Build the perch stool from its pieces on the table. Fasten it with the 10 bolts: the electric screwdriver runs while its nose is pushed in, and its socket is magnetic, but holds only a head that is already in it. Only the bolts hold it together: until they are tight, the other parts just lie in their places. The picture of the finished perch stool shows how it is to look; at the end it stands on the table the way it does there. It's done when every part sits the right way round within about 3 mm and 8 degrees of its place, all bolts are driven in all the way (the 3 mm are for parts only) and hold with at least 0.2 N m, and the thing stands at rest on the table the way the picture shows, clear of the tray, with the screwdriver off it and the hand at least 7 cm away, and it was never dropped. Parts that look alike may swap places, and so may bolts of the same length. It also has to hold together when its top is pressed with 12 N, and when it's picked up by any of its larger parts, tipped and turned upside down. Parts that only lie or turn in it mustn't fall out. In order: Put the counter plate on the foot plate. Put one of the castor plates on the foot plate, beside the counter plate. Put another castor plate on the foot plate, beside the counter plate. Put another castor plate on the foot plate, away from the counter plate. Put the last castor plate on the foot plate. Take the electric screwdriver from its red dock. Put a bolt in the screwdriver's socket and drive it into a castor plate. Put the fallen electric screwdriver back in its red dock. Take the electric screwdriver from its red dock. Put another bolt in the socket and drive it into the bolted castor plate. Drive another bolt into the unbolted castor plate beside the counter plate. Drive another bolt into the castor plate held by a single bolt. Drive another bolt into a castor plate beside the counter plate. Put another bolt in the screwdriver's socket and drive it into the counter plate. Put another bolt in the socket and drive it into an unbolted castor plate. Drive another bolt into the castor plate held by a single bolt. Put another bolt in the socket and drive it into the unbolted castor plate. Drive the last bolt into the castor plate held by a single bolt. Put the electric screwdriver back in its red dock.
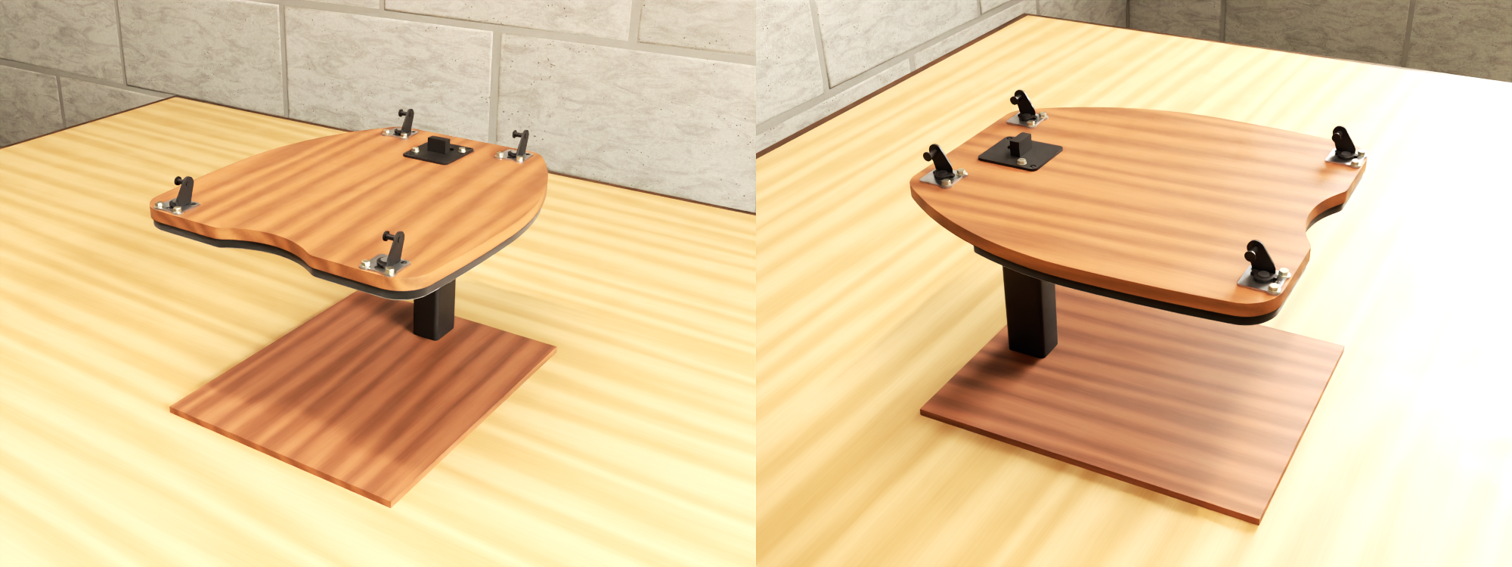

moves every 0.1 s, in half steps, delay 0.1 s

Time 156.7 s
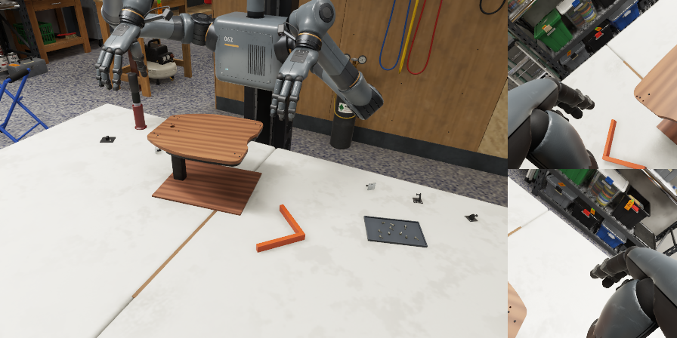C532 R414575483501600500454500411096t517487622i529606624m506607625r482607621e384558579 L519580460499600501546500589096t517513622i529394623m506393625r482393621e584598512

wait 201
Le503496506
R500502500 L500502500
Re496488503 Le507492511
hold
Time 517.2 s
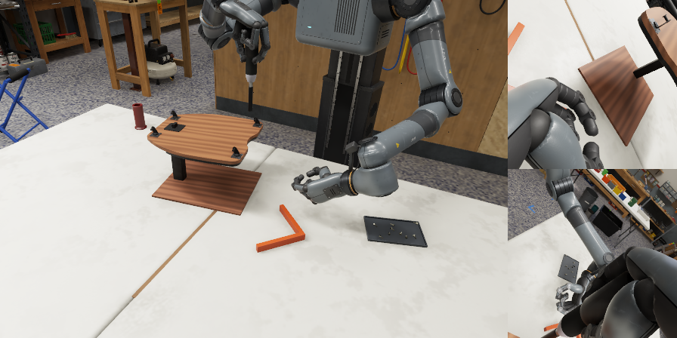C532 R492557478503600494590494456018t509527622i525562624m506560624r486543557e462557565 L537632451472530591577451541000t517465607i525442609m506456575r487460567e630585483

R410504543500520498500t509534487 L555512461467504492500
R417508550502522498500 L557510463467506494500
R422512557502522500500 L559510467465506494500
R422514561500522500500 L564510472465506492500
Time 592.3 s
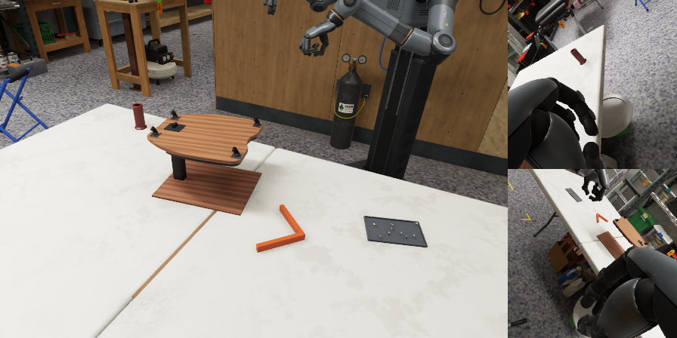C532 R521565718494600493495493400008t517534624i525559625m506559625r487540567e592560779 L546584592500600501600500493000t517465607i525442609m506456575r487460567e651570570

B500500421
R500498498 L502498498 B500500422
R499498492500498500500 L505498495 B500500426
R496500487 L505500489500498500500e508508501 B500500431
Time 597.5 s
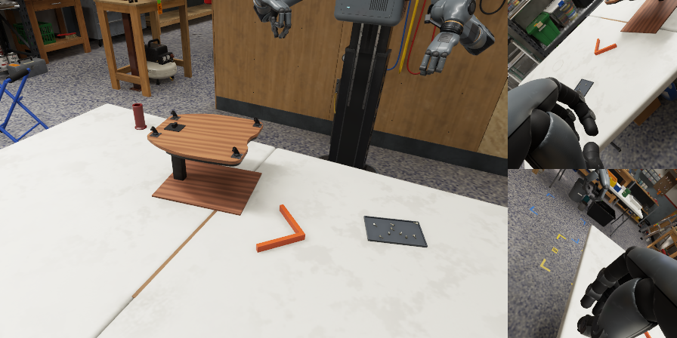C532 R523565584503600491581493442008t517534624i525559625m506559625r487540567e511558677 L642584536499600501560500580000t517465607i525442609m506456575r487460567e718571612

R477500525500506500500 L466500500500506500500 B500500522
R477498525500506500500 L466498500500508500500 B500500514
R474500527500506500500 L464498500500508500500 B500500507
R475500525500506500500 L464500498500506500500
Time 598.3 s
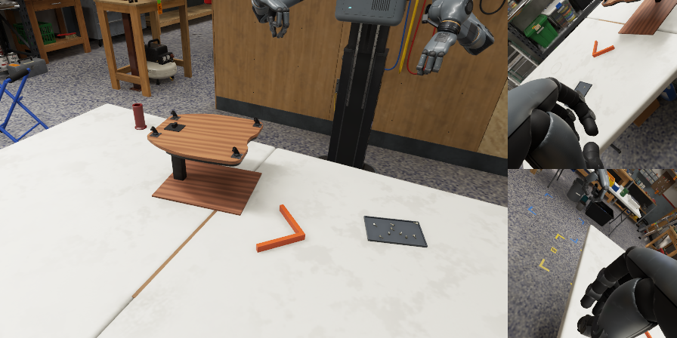C532 R520565587503600492579493439008t517534624i525559625m506559625r487540567e510559681 L637584536499600500563500578000t517465607i525442609m506456575r487460567e715571610

hold
L500500500
hold
hold
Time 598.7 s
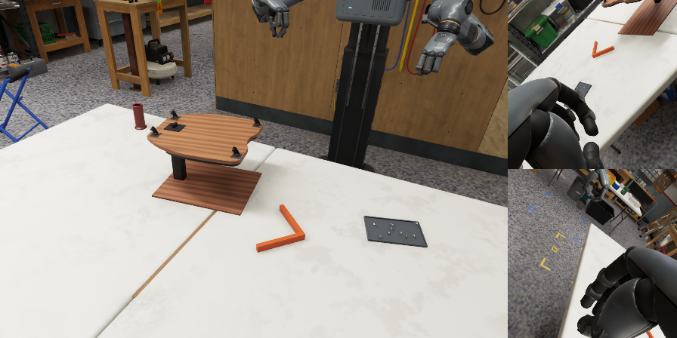C532 R520565587503600492579493439008t517534624i525559625m506559625r487540567e510559681 L637584536499600500563500578000t517465607i525442609m506456575r487460567e715571610

hold
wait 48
R500502500 L500502500
R500508500 L500508500
R500516500e500516500 L500516500e500516500
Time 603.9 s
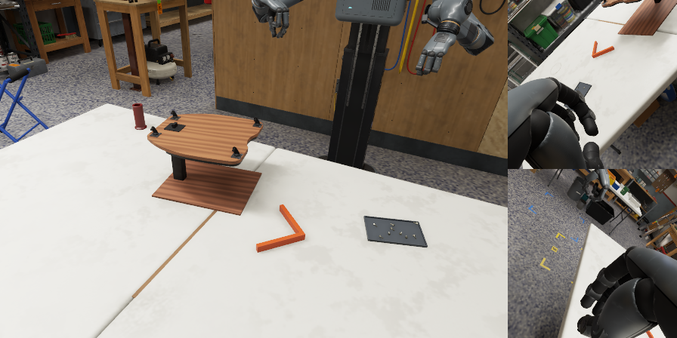C532 R520566587503600492579493439008t517534624i525559625m506559625r487540567e510559681 L637584536499600500563500578000t517465607i525442609m506456575r487460567e715571610

R500522500e498526500 L500522500e500526498
R500528500e498530500 L500526500e500532498
R500532500e500534500 L500532500e500534500
R500538502e500540500 L500540500e500540500
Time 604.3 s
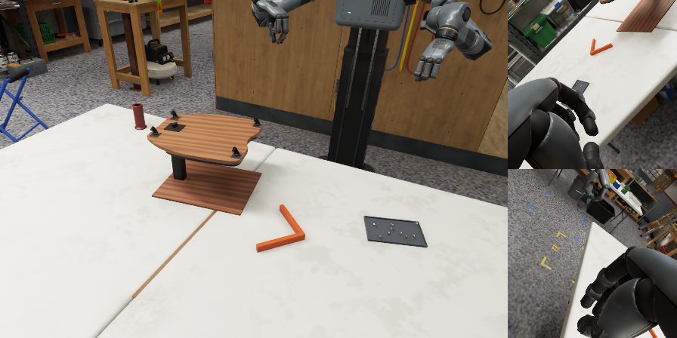C532 R520572587503600492579493439008t517534624i525559625m506559625r487540567e510566681 L637591536499600500563500578000t517465607i525442609m506456575r487460567e715578610

R500544502e500546500 L500544500e500546500
R500550500e500552498 L500548500e500550500
R500554498e500556498 L500554500e500556500
R500558500e498560500 L500560500e500562498
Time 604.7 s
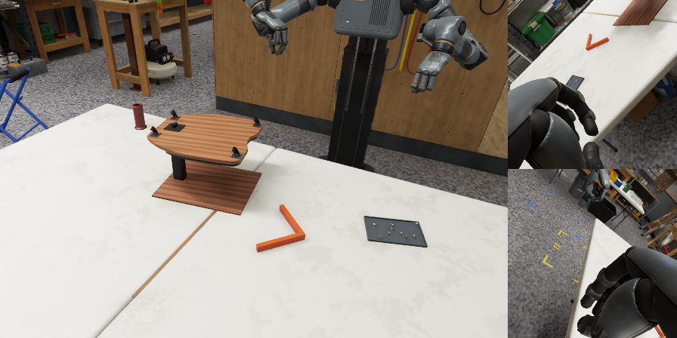C532 R520583587503600492579493439008t517534624i525559625m506559625r487540567e510577681 L637602536499600500563500578000t517465607i525442609m506456575r487460567e715589610

R500564500e496566500 L500564502e503568494
R500566500e492570499 L500566500e505572491
R500570500e488576499 L500570500e508580487
R500572500e484584498 L500574502e510588483
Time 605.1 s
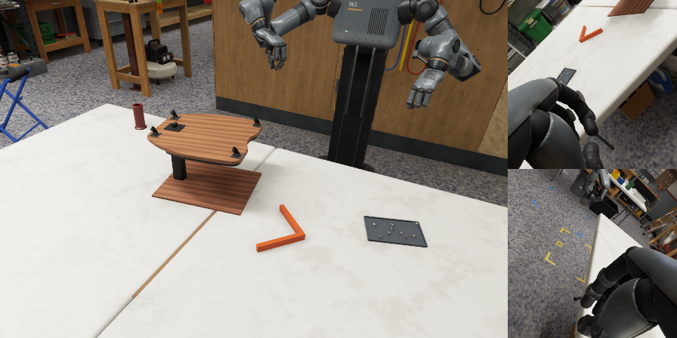C532 R520598587503600492579493439008t517534624i525559625m506559625r487540567e512590681 L637617536499600501563500578000t517465607i525442609m506456575r487460567e714602612

R500574500e480590498 L502574500e513596477
R500574500e474594497 L502574500e516602472
R500576500e468600496 L502576500e520610466
R500578500e462604495 L500578502e523618461
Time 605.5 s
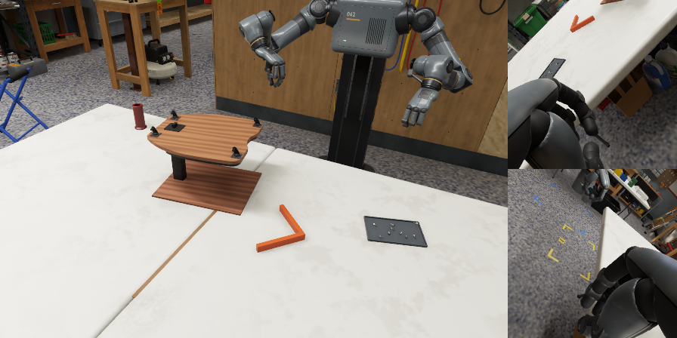C532 R520615587503600492579493439008t517534624i525559625m506559625r487540567e515605681 L637634536500600501563499578000t517465607i525442609m506456575r487460567e712615615

R500576500e457610493 L500576502e528624453
R500574500e451616492 L502576502e531630447
R500572500e445620491 L502574502e533638442
R500572500e439624490 L502572502e538644436
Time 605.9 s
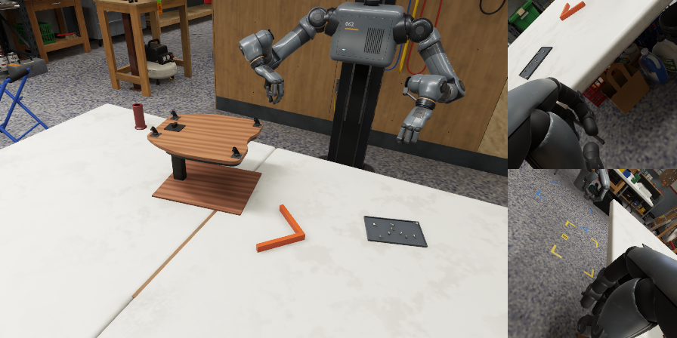C532 R520632587503600492579493439008t517534624i525559625m506559625r487540567e518619682 L637651536500600501563499578000t517465607i525442609m506456575r487460567e710628618

R500570500e433628490 L500570502e541650431
R500566500e429630489 L500568502e543654427
R500560500e423632486 L502562500e546658423
R500556500e419632486 L504558500e548660419
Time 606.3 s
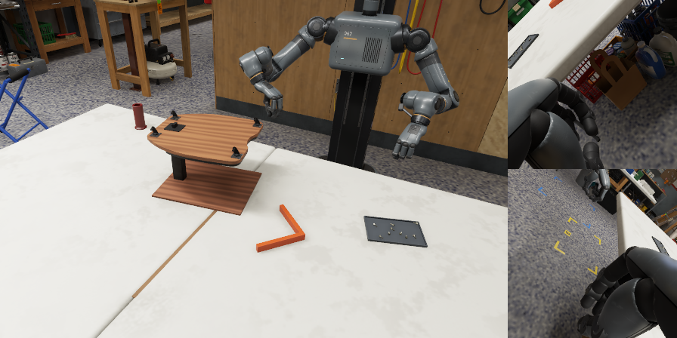C532 R520647587503600492579493439008t517534624i525559625m506559625r487540567e520631682 L637665536500600501563499578000t517465607i525442609m506456575r487460567e709640620

R500554500e417632486 L502556502e551660418
R500550500e415632485 L502550502e551660416
R500544500e413628485 L502544502e551656414
R500538500e413622485 L502538502e551650412
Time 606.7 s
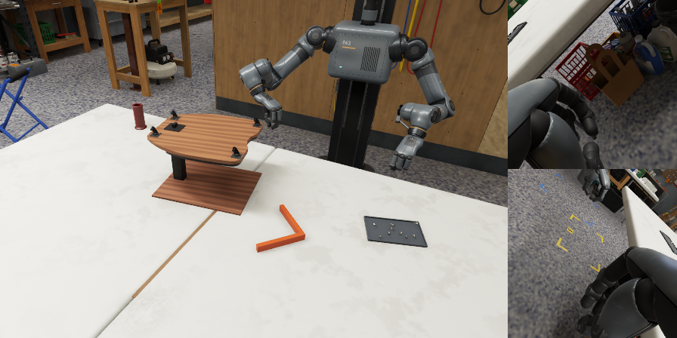C532 R520658587503600492579493439008t517534624i525559625m506559625r487540567e521642683 L637677536500600501563499578000t517465607i525442609m506456575r487460567e709650620

R500530500e413616485 L502532502e551644412
R500524500e415608485 L502526502e551636414
R500520500e417598486 L502520502e549626417
R500514500e421586486 L502512502e546612419
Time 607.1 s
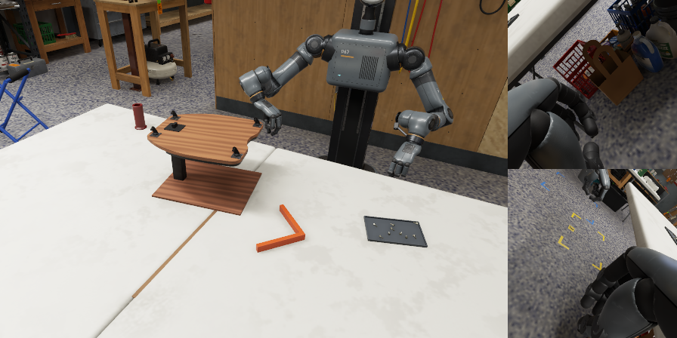C532 R520664587503600492579493439008t517534624i525559625m506559625r487540567e519650682 L637683536500600501563499578000t517465607i525442609m506456575r487460567e710659619

Re425572487 L502506502e546598423
Re433560488 Le541582429
Re441550489 Le536570436
Re443546491 Le536564440
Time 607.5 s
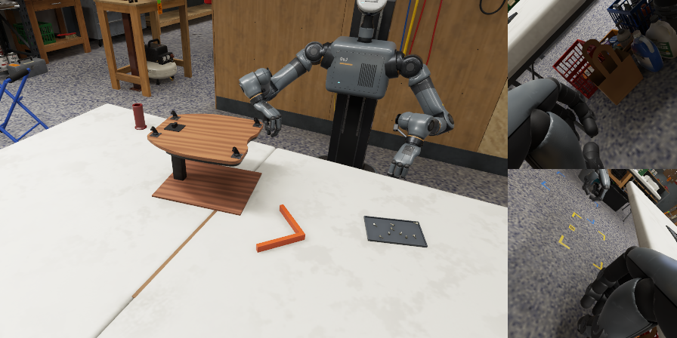C532 R520665587502600492579493439008t517534624i525559625m506559625r487540567e516653682 L637683536500600501563500578000t517465607i525442609m506456575r487460567e711664616

Re449544492 Le533560446
Re457534493 Le526548453
hold
hold
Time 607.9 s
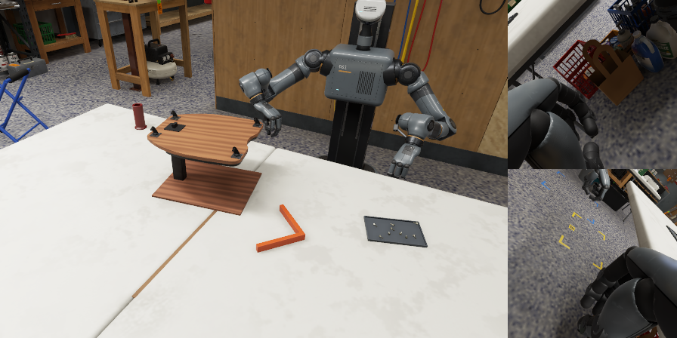C532 R520665587503600492579493439008t517534624i525559625m506559625r487540567e513657681 L637684536499600500563500578000t517465607i525442609m506456575r487460567e713668613

R500500500
hold
hold
hold
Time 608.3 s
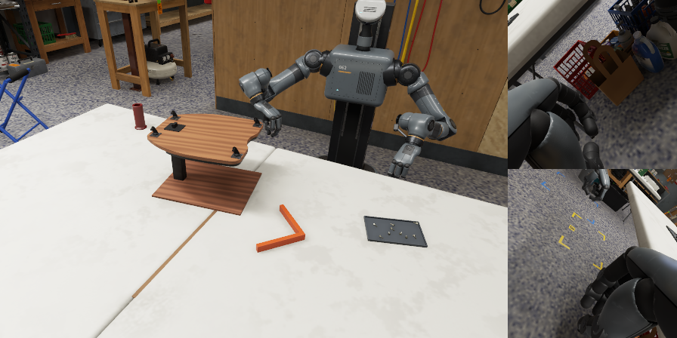C532 R520665587503600492579493439008t517534624i525559625m506559625r487540567e513657681 L637683536499600500563500578000t517465607i525442609m506456575r487460567e713668613

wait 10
R500502500
R500506500 L500506500
R500512500e500512500 L500512500e500512500
R500518500 L500520500e500522498
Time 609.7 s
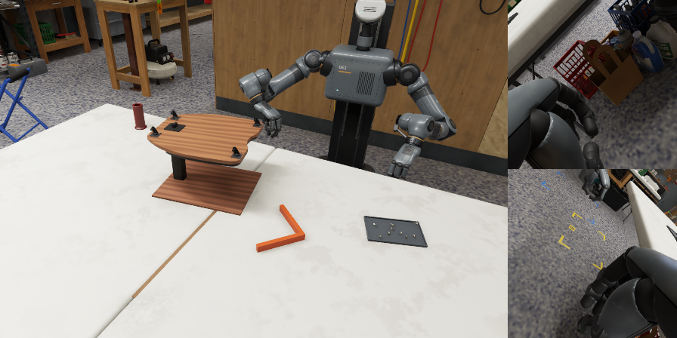C532 R520666587503600492579493439008t517534624i525559625m506559625r487540567e513658681 L637685536499600500563500578000t517465607i525442609m506456575r487460567e713669613

R500526500e500528498 L500526500e500528498
R500532500e500532500 L500530500e500532500
R500538500e500538500 L500538500e500540500
R500544500e500544500 L500544500e500546500
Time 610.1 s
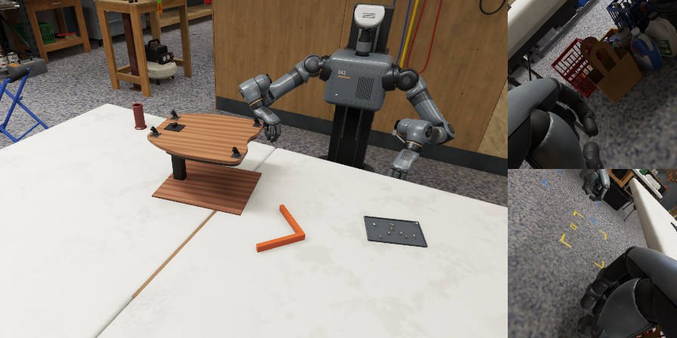C532 R520673587503600492579493439008t517534624i525559625m506559625r487540567e513665681 L637692536499600500563500578000t517465607i525442609m506456575r487460567e713677613

R500550500e500552500 L500550500e500552500
R500554500e500556500 L500554500e500556498
R500558500e498562500 L500560500e500562498
R502564500e496568500 L500564500e502570496
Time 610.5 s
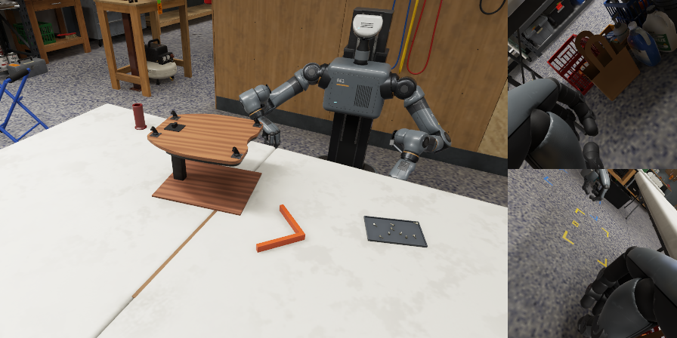C532 R520686587503600492579493439008t517534624i525559625m506559625r487540567e514677681 L637704536499600501563500578000t517465607i525442609m506456575r487460567e713688614

R500568500e492574499 L500568500e505576491
R500570500e488580499 L500570500e508584487
R500574500e482586498 L500574500e512592483
R500576500e478594497 L502576500e515600478
